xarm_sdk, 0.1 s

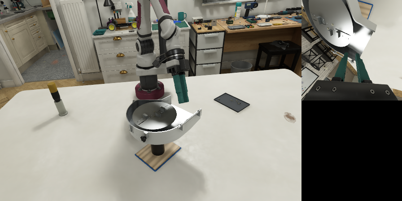R 418 136 221, 57 11 -81, -69 61 -40, 24. Camera 993 50 613, -83 -4 -56, 1 100 -9
arm.set_servo_cartesian([418.4, 135.6, 221.5, -153.7, 24.8, -119.7])
arm.set_gripper_position(251)

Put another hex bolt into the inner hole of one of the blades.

arm.set_servo_cartesian([403.9, 157.5, 211.2, -148.4, 21.9, -103.6])
